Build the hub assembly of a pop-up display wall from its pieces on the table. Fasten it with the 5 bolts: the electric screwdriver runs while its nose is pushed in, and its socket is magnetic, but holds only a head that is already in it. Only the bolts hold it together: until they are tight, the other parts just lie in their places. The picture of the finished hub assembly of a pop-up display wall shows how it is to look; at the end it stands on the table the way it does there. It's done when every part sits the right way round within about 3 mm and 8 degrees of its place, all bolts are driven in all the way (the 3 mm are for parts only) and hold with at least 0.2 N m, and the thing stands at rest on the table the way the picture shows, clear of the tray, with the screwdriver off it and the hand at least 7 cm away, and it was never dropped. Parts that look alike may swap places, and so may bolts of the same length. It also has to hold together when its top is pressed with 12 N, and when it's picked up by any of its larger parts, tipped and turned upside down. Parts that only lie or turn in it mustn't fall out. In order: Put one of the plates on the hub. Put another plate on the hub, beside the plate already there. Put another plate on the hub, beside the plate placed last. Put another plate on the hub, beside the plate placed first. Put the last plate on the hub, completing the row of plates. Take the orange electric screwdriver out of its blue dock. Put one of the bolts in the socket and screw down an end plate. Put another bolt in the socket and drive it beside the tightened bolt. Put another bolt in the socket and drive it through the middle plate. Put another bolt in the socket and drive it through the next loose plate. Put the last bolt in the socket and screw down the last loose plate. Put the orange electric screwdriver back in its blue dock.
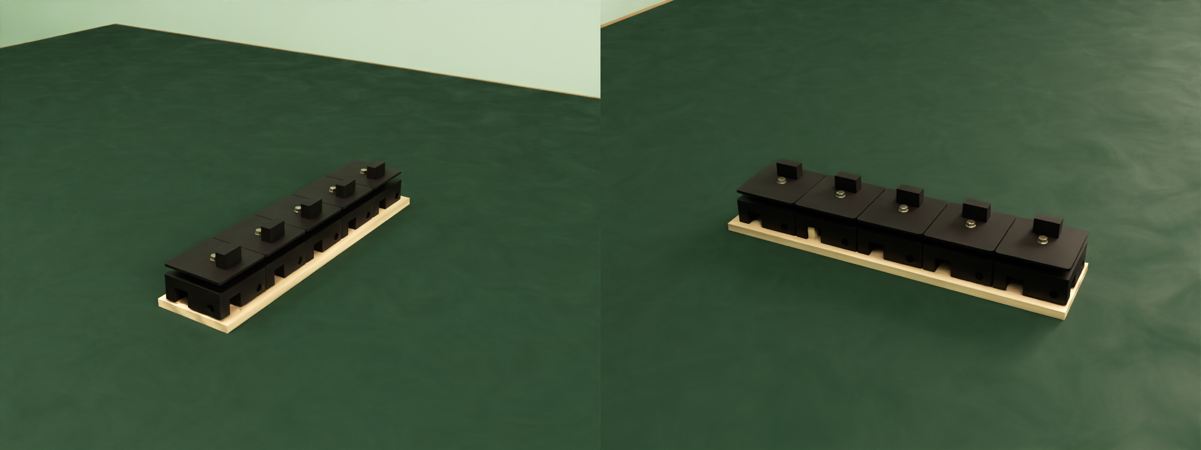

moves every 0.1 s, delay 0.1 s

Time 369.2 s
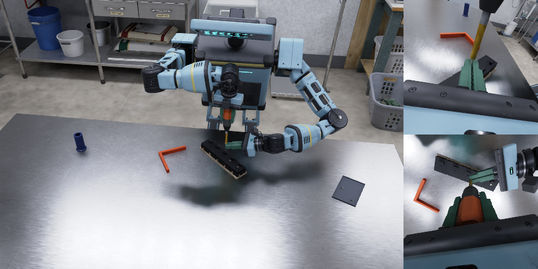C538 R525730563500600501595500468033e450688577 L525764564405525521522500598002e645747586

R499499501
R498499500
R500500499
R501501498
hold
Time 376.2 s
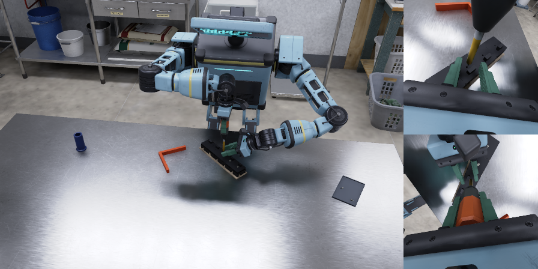C538 R522743565500600499478499402033e446689579 L522775566416551519522500598033e642738577

R500499500
hold
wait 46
R499500500
R498502500
R498503500
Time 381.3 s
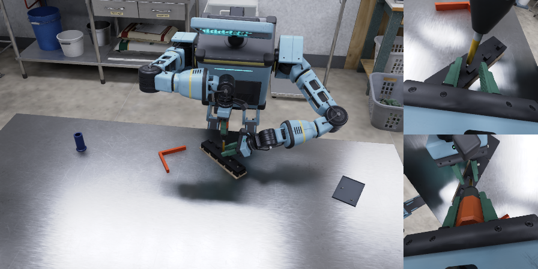C538 R522743565500600499478499402033e446689579 L522775566416551519522500598033e642738577

R498504500
R499504500
R500503500
R500501500
R500500500
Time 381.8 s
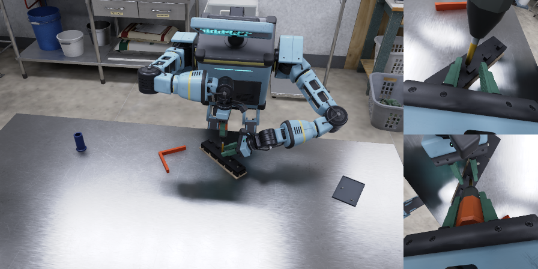C538 R521746564500600499478499402033e445690579 L522775566416551519522500598033e642738577

hold
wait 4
R501499500
R502499501
hold
hold
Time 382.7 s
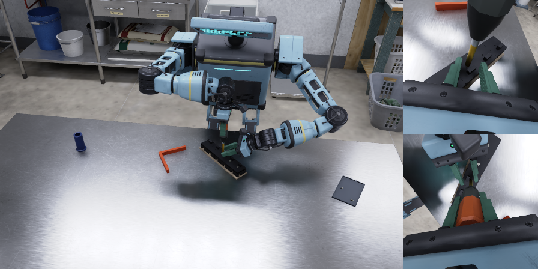C538 R521746565500600499478499402033e446690578 L522775566416551519522500598033e642738577

R500500499
R500501499
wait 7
R500500500
R500498500
R500497500
hold
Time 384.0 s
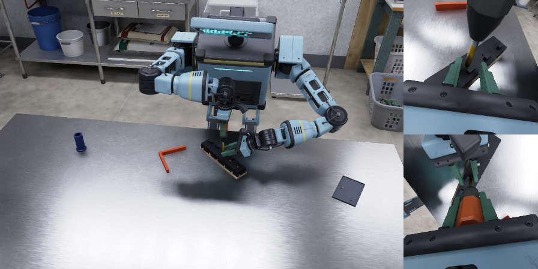C538 R521746564500600499478499402033e446690578 L522775566416551519522500598033e642738577

hold
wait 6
R499500500
hold
R500500501
R500500501
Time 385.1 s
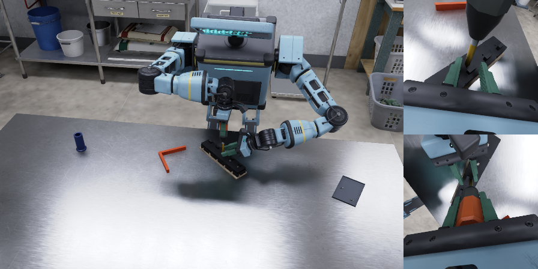C538 R521746564500600499478499402033e445690579 L522775566416551519522500598033e642738577

R500501501
R500501500
R500501500
hold
hold
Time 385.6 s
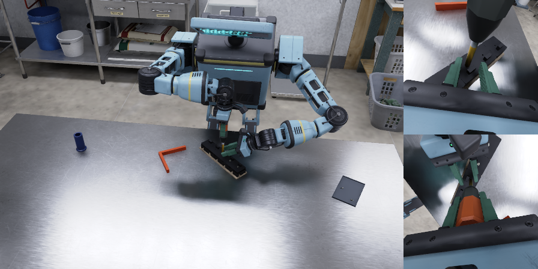C538 R521747565500600499478499402033e445691579 L522775566416551519522500598033e642738577

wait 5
R500500500
R500501500
R500503500
R501502500
R502502501
hold
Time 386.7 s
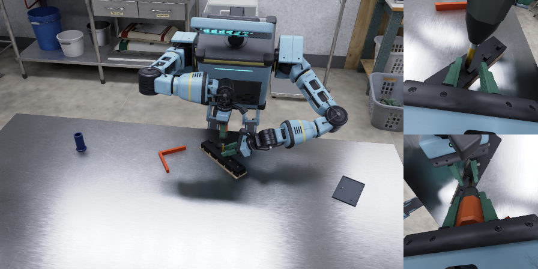C538 R521747565500600499478499402033e445691578 L522775566416551519522500598033e642738577

R500503502
R499502502
R498502501
R498502499
R498502498
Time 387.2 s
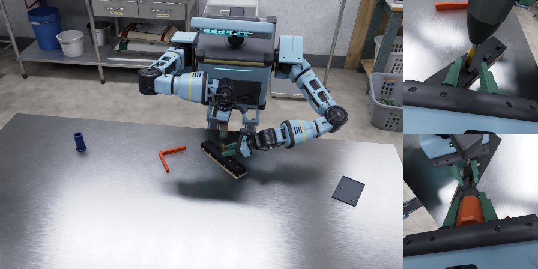C538 R521748565501600499478499402033e445692579 L522775566416551519522500598033e642738577

R499501498
R500501498
R501501498
R502502499
R502502501
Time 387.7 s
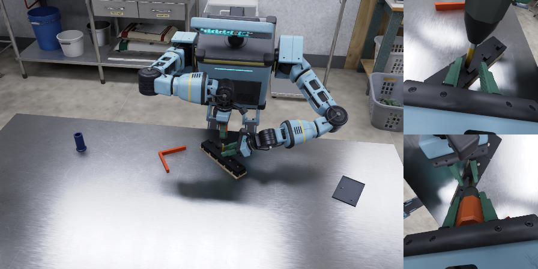C538 R521747564500600500478500402033e446692578 L522775566416551519522500598033e642738577

R502501502
R501501502
R499501502
hold
hold
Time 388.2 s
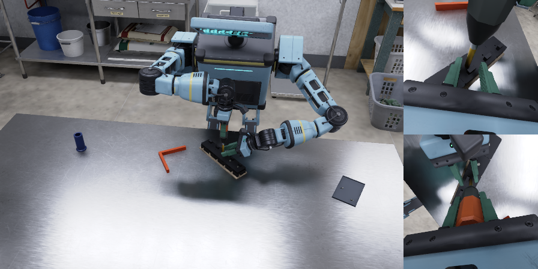C538 R521747565500600498478498402033e445691578 L522775566416551519522500598033e642738577

hold
hold
R500501500
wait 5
R500503500
R500504499
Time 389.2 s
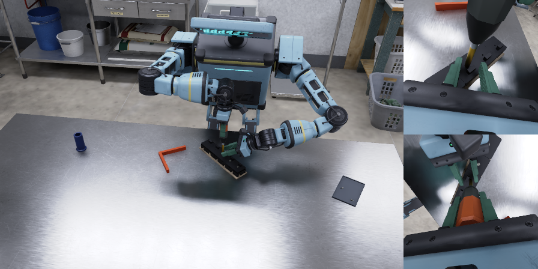C538 R521747565500600499478499402033e445692578 L522775566416551519522500598033e642738577

hold
R500503500
hold
hold
R500503500
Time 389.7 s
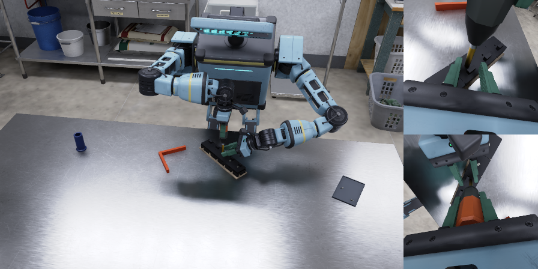C538 R521748565500600499478499402033e445692578 L522775566416551519522500598033e642738577

R500504500
hold
hold
hold
hold
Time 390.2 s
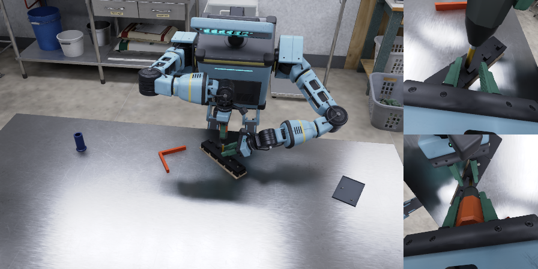C538 R521748565500600499478499402033e445692578 L522775566416551519522500598033e642738577

hold
R500504499
hold
hold
hold
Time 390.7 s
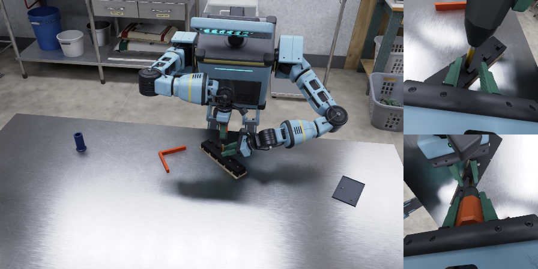C538 R521749565500600499478499402033e445692578 L522775566416551519522500598033e642738577

hold
hold
hold
R501503499
hold
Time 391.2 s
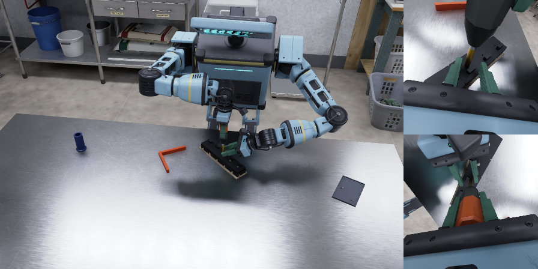C538 R521749565500600499478499402033e445692578 L522775566416551519522500598033e642738577

hold
hold
R500503499
hold
L499500500
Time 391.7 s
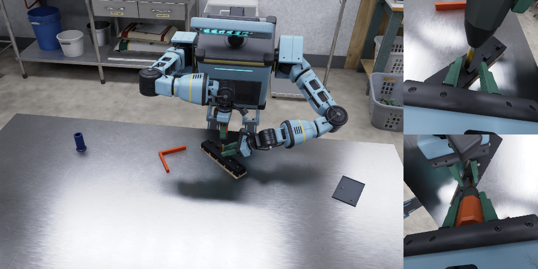C538 R521749564500600500478499402033e446692578 L522775566416551519522500598033e642738577

R500504500 L499501500
hold
hold
hold
R499504499 L500501500
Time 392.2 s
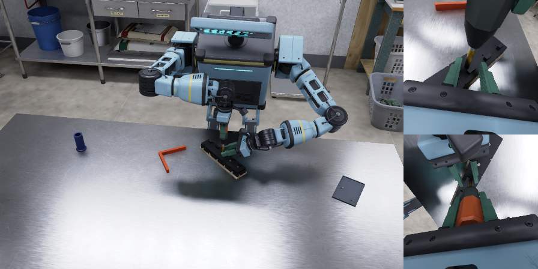C538 R521749565500600499478499402033e446693578 L522775566416551519522500598033e641738577

hold
L500502501
R500503500
L500500501
hold
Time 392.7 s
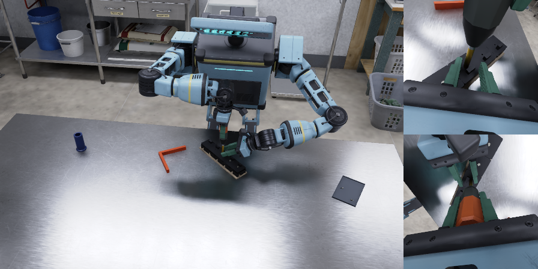C538 R521749565500600499479499402033e445693578 L522775567416551519522500598033e641738577

hold
R500502500
R500500500
hold
hold
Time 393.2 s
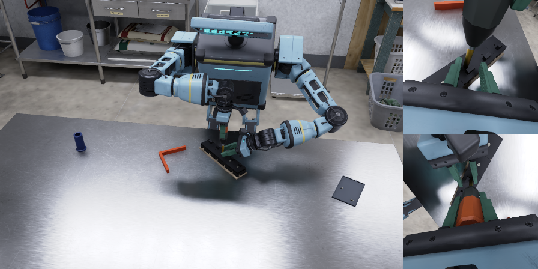C538 R521749565500600499478499402033e445692578 L522775567416551519522500598033e641738577

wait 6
L500501499
L500502499
hold
L500502500
hold
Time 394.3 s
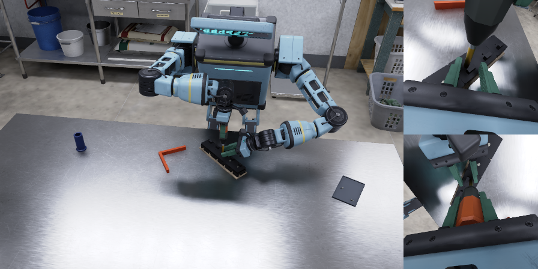C538 R521749565500600499478499402033e445692578 L522776567416551519522500598033e641738577

L500502499
L500502499
R500499500 L500500500
hold
hold
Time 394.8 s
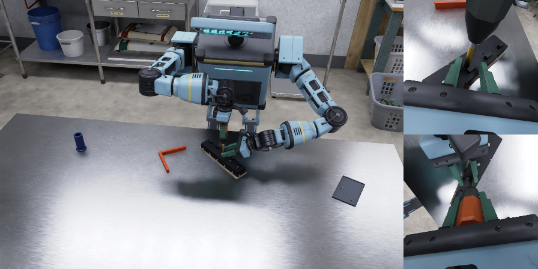C538 R521748565500600499478499402033e445692578 L522776566416550519522500598033e641739577

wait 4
R500499499
R500497499
R499495499
R499493500
R500491500
R501492501
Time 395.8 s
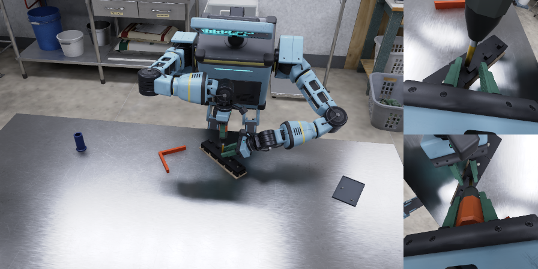C538 R521747564500600499478500402033e445692579 L522776566416551519522500598033e641738577

R501491501
R501489501
R500489500 L500498500
R499491500 L500495501
R499495500
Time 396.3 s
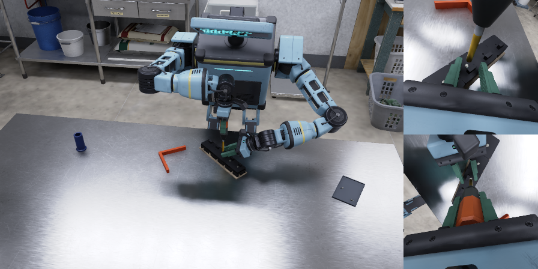C538 R521742565500600499478499402033e445689579 L522776566416551519522500598033e641738577

hold
L500500500
hold
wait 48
R500498501500498500500 L503497500
R500497501500494500500 L508494500
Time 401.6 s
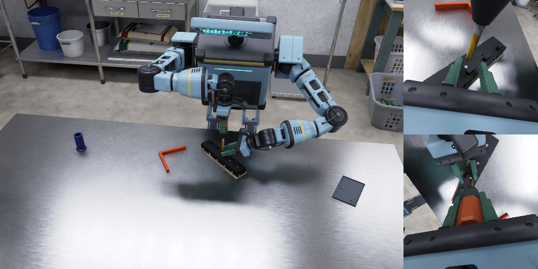C538 R521741565500600499478499402033e445689579 L522775567416551519522500598033e641738577

R499494503500487500500 L516487497
R498491505500480500500 L524479493500500501480
R497489507500474500500 L528478491493504501500
R497488508500469500500e497494502 L528484491481512502500
R497487509500466500500 L528492489472517503500e517490510
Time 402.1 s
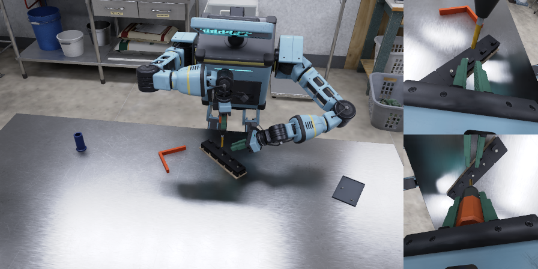C538 R520738567500600500514499401033e444689579 L533766564416551518526509596013e650733580

R497486509500465500500 L530498489469519503500
R497486509500466500500 L531500488468521503500
R497490509500467500500 L531504490468522503500
R498487508500469500500 L531500488468522503500
R498489508500472500500 L531500488468522503500
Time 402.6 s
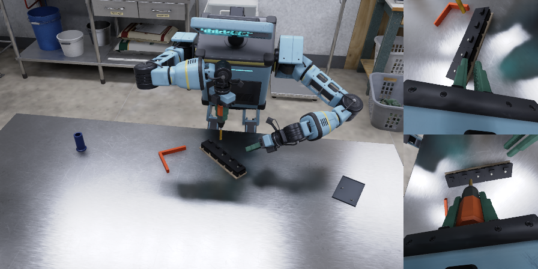C538 R518731571501600500570499429033e442686580 L550765557420557518555559559013e658729587

R497491506500477500500 L531500487469523503500
R498492504500482500500 L530501488469524503500
R499494503500487500500 L529501487470524503500
R500496502500492500500 L529502487470524502500e507493506
R500497501500496500500 L530502487470525501500
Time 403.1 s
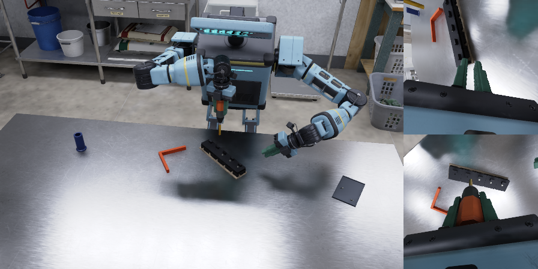C538 R518727574501600500591499458033e442686581 L566766550424563517562578491013e664726593

L533501487470526501500
L536502487472526499500
L540502486472526496500
L544502484473527493500
L548502482475527490500
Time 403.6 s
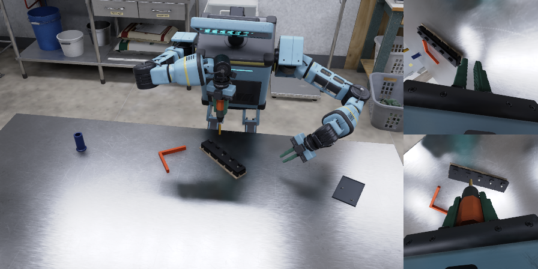C538 R518727574501600500592499460033e442686581 L586766542434574515542553427013e668723596

L550503481478526487500e504488500
L551505480481524485500
L551503479484523483500
L551501478486522482500
L551503478488521481500
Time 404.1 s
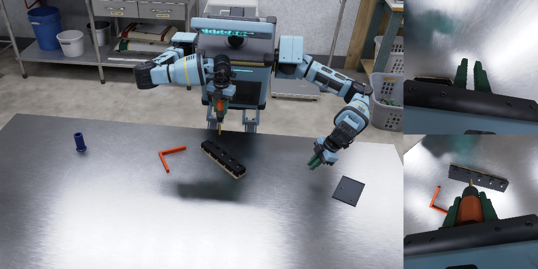C538 R518727574501600500592499460033e442686581 L616768530466594509505511401013e669717595

L551508479489520480500
L547514481492519481500
L542519483494517484500e497499495
L530523486496512488500
L517524491497506493500
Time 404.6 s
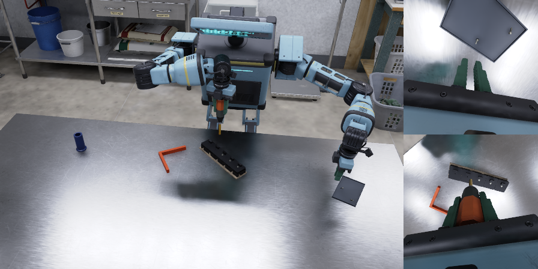C538 R518727574501600500592499460033e442686581 L639774521495600502476501403013e668716593

L507520496499503497500
L503513499
L501507499
hold
hold
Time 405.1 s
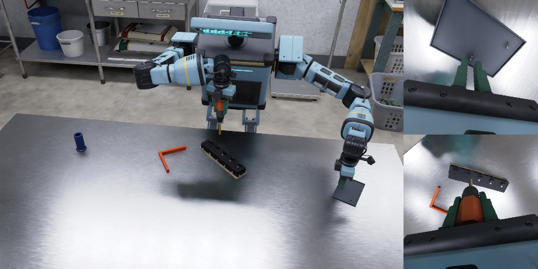C538 R518727574501600500592499460033e442686581 L642782519500600501472501404013e667719592

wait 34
L501500500
L503501500
L504502499499500500500
L504503499
L503504500
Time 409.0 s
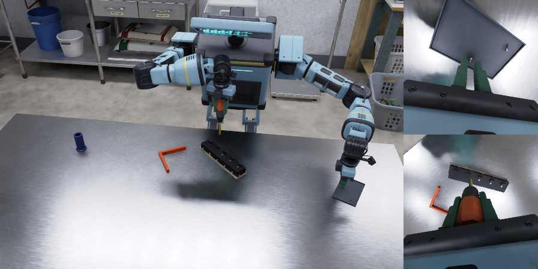C538 R518727574501600500592499460033e442686581 L643782519500600500472500404013e667719593

L503504500
L502504500
L501505500
L500505500
L500503500
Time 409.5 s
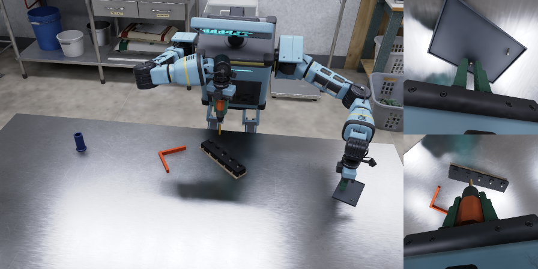C538 R518727574501600500592499460033e442686581 L644785519500600500472500404013e667719593

L500502500
L500502500
L500502500
L500502501
L500500500
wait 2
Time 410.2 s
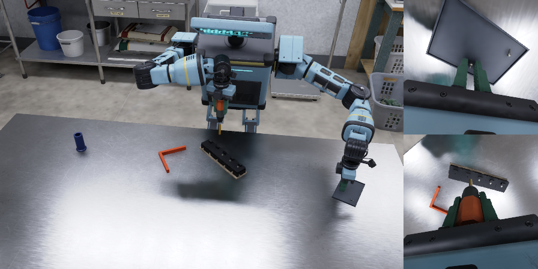C538 R518727574501600500592499460033e442686581 L644786519500600500472500404013e667720593

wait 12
L500500500500500500494
hold
hold
hold
L501500500
L501500498
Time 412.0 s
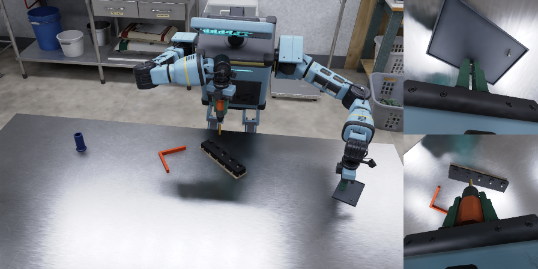C538 R518727574501600500592499460033e442686581 L644786519500600500472500404006e667720593

L502499496
L503499496
L503499496
L503500496
L502500496
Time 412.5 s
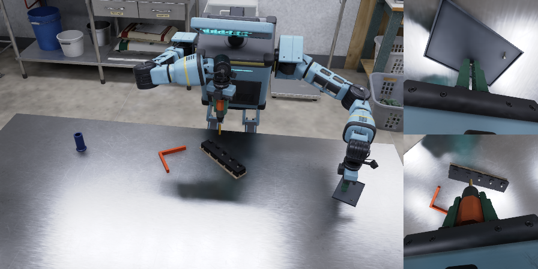C538 R518727574501600500592499460033e442686581 L646785517500600500472500404006e666720592

L502500498
L501500499500500499506
hold
L500501500500500500500
hold
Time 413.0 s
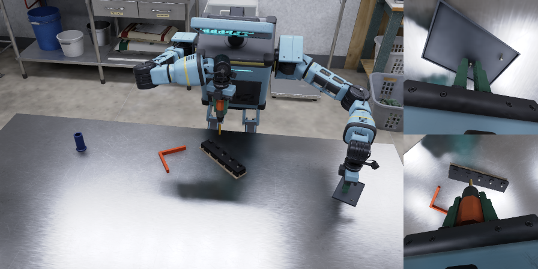C538 R518727574501600500592499460033e442686581 L646786516500600500472500404012e665720591

L499500501
L497499502
L495500502
L493501502
L493501501
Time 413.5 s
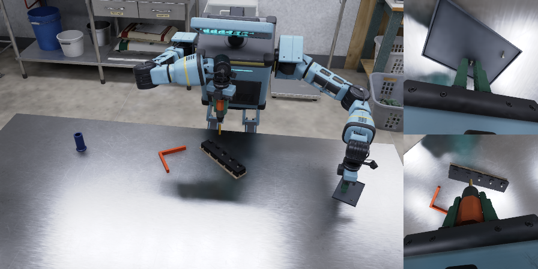C538 R518727574501600500592499460033e442686581 L645786517500600500472500404012e665720591

hold
hold
hold
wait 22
L500500501500500500487
hold
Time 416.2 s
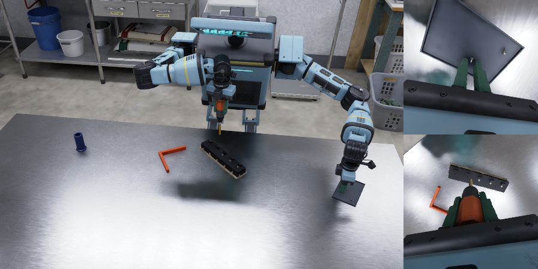C538 R518727574501600500592499460033e442686581 L643786517500600500472500404012e665721591

L500500500
hold
hold
L500497500
L500491501
L498479502500498501500
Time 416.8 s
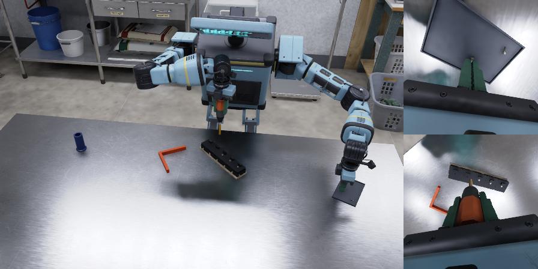C538 R518727574501600500592499460033e442686581 L643785517500600500472500404002e665720591

L494467503501495502500
L483465509503486505500
L468470516505475510500
L460480520508468513500
L456490521510466513500
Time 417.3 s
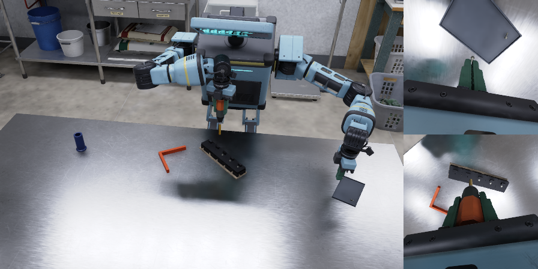C538 R518727574501600500592499460033e442686581 L636770521492600503493502400002e667716593

L454497521512465513500e501502503
L454498522514466512500
L454499523516467512500
L453500522518467511500
L453499521520468510500
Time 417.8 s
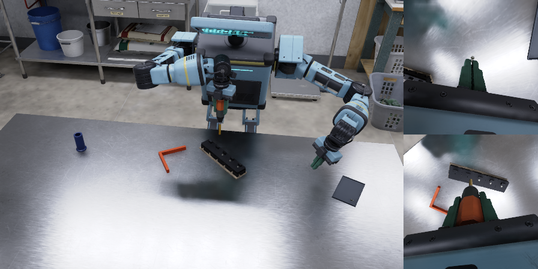C538 R518727574501600500592499460033e442686581 L612767533465593511551529419002e668718595

L453499521521469510500e498506499
L454499520522470509500
L454499518524471509500
L454499519526472508500
L455498520527473507500
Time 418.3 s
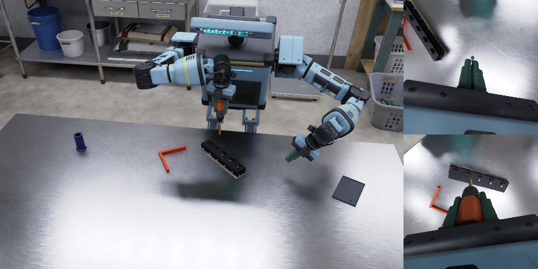C538 R518727574501600500592499460033e442686581 L584767545439577520575564484002e666724593

L457497520528475507500
L457497518530476507500e492511496
L457498518531478506500
L457497519532480506500
L456498520533482505500
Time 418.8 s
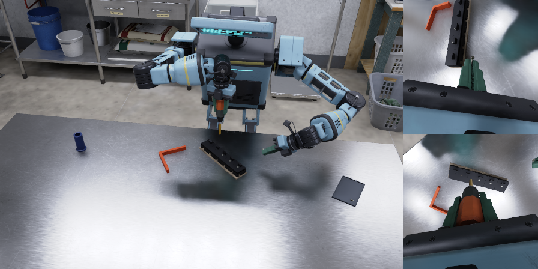C538 R518727574501600500592499460033e442686581 L562766554422558525562563546002e662729592

L454498520534483505500
L452497521534485504500
L450497521533487504500e478519490
L452498519528490503500
L458499516522493502500
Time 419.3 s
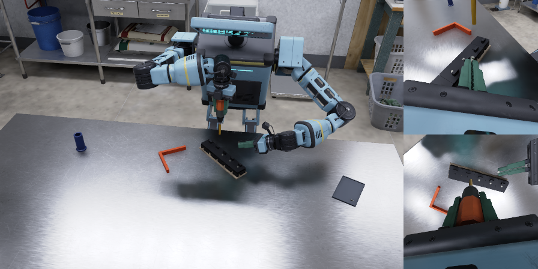C538 R518727574501600500592499460033e442686581 L534764567410531529536517592002e649742587

L466500514515496502500
L473501511507498501500
L481501508502499500500
L488500505
L494500504500500500500
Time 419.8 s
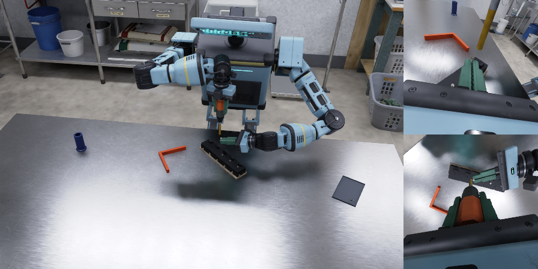C538 R518727574501600500592499460033e442686581 L519764573407524529530500595002e641747584

L498500502
hold
hold
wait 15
R499501499
R498502498
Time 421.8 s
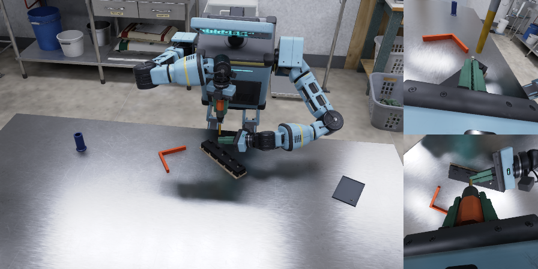C538 R518727574501600500592499460033e442686581 L517764574407524529530500595002e640747583

R498503497
R499504497
R499504498
R499503499
hold
